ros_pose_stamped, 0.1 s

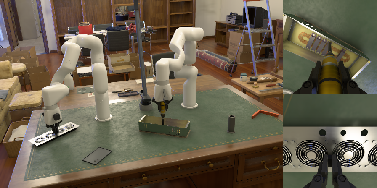R 231 -652 52, 0 0 -100, -58 81 0, 7. L 400 10 179, 1 -1 -100, -10 -100 0, 32. Camera 1867 -446 856, -91 20 -36, 24 97 -5
right_pose: {position: {x: 0.2311, y: -0.6515, z: 0.0524}, orientation: {x: -0.304, y: 0.953, z: 0.001, w: 0.000}}
right_gripper: {position: 0.0074}
left_pose: {position: {x: 0.4000, y: 0.0098, z: 0.1794}, orientation: {x: 0.999, y: -0.049, z: 0.005, w: 0.003}}
left_gripper: {position: 0.0322}

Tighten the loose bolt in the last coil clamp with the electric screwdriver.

right_pose: {position: {x: 0.2311, y: -0.6514, z: 0.0525}, orientation: {x: -0.304, y: 0.953, z: 0.001, w: 0.000}}
right_gripper: {position: 0.0000}
left_pose: {position: {x: 0.4008, y: 0.0091, z: 0.1812}, orientation: {x: 0.999, y: -0.039, z: 0.005, w: 0.002}}
left_gripper: {position: 0.0000}
